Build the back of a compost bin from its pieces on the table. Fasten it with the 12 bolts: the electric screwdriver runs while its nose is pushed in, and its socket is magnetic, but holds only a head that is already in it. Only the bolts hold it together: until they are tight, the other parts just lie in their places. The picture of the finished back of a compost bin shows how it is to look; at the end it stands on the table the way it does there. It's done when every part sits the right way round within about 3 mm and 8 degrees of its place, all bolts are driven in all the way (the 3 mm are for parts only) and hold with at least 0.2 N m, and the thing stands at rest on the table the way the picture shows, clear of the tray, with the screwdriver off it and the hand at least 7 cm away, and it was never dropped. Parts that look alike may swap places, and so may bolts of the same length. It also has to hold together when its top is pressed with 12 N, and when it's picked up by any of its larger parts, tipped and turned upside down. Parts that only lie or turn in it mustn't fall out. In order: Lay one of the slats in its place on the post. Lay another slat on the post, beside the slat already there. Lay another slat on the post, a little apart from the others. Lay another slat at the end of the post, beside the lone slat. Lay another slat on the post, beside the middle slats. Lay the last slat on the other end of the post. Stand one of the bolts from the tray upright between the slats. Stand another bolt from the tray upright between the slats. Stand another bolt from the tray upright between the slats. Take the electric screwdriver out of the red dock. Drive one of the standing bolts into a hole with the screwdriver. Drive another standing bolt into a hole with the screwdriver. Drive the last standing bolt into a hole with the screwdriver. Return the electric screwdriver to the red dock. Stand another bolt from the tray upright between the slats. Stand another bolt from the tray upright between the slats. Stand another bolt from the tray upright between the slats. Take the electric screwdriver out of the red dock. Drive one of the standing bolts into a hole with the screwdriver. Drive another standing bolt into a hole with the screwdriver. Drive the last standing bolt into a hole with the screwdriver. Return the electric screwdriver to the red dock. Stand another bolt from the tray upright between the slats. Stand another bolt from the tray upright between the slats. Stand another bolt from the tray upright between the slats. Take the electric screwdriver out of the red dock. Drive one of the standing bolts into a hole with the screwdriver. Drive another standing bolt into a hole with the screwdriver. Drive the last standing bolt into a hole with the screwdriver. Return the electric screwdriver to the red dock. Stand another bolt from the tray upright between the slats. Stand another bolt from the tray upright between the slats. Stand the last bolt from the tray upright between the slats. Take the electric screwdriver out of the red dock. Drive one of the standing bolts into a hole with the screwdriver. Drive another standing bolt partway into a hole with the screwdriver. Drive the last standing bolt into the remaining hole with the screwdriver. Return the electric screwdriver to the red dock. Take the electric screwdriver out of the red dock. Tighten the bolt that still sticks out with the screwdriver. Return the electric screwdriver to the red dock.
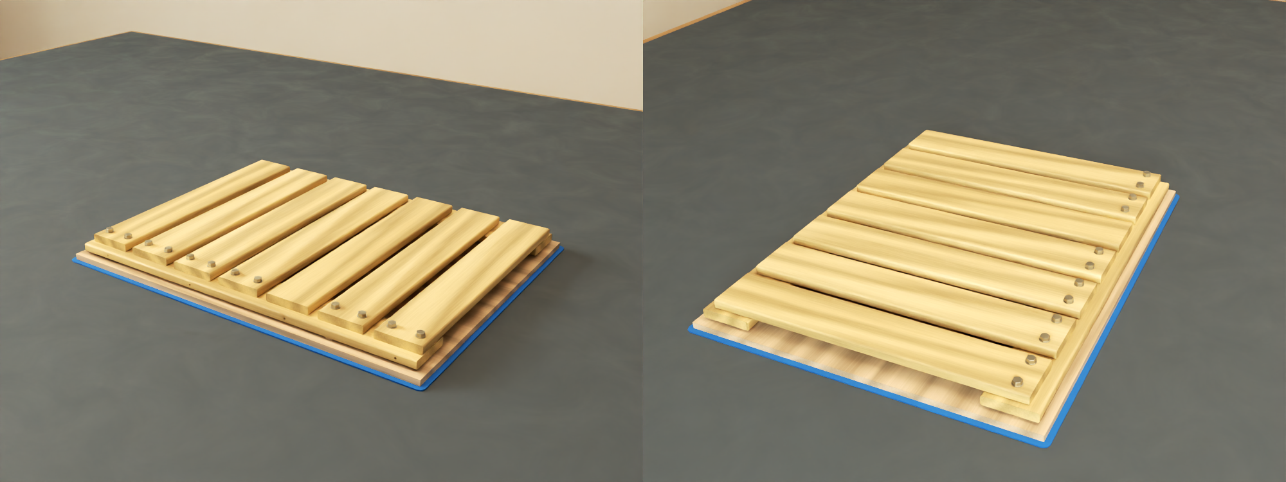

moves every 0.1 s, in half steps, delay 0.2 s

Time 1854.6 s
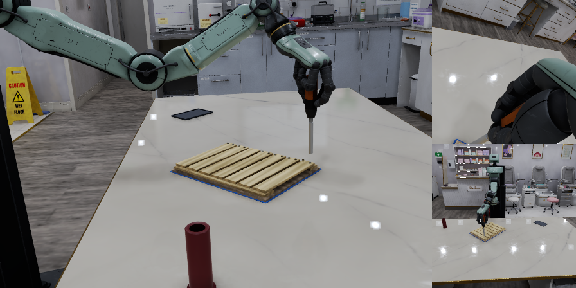C519 R557563522502600503572501431013t522542648i531566648m508581649r487551567e452542538

hold
hold
Ri499496498
hold
hold
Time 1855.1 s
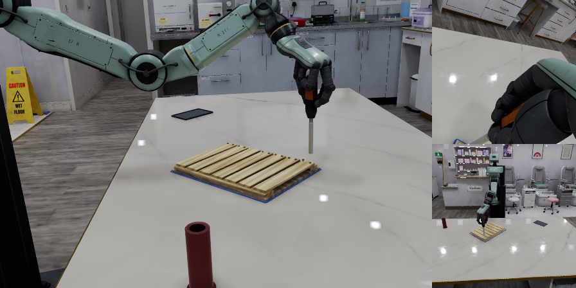C519 R557563522502600503572501431013t522542648i531566648m508581649r487551567e452543538

Ri498496499
Rt500533486
hold
hold
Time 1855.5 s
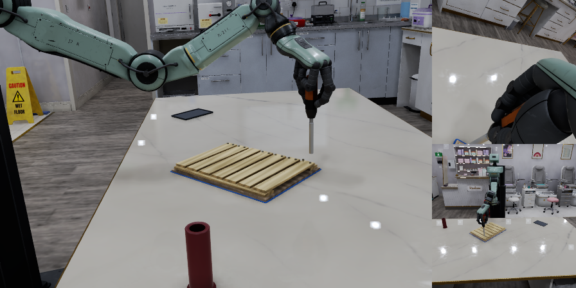C519 R557563522502600503572501431013t522542648i530567648m508581649r487551567e452543538

Rt501534485
hold
hold
hold
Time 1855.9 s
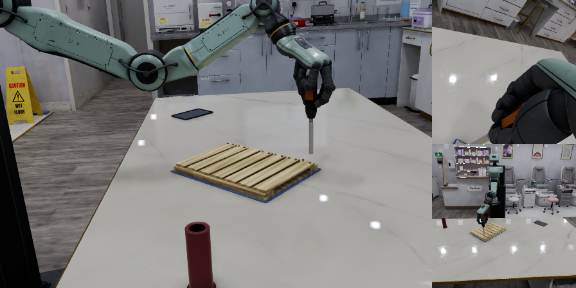C519 R557563522502600503572501431013t520541648i530566648m508581649r487551567e452543538

hold
hold
hold
Ri499497499
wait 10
Ri500498499
hold
hold
hold
hold
Rt501534485
hold
hold
hold
hold
hold
Ri499499500
hold
hold
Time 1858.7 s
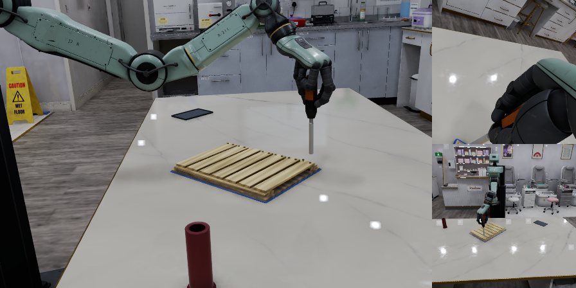C519 R557563522502600503572501431013t520542648i531566648m508581649r487551567e452543538

R500492500i499498499
R499478498
R496466495
R491464484500502500500
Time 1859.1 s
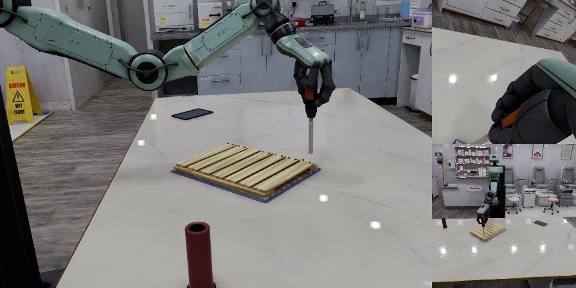C519 R557561522502600503572501431013t520542648i530566648m508581649r487551567e452542538

R481468469
R470474445500504500500t500534485
R460480425498506501500
R453482415498506501500
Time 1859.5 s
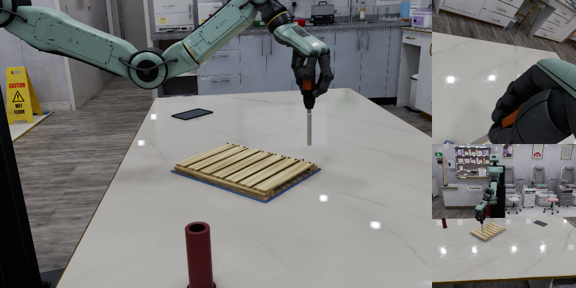C519 R553555515503600503571500429013t520542648i530566648m508581649r487551567e452542535

R450480415498506501500
R449480413498506501500
R450482415500506503500
R452482414500506503500
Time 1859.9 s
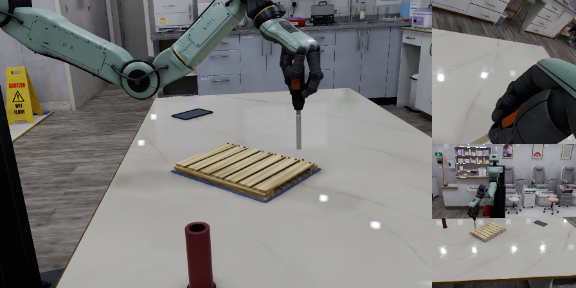C519 R542551496503600502567500426013t520542648i530566648m508581649r487551567e449546525

R452482414498508501500
R450484415498508501500
R450486418498506501500
R450486418498506501500
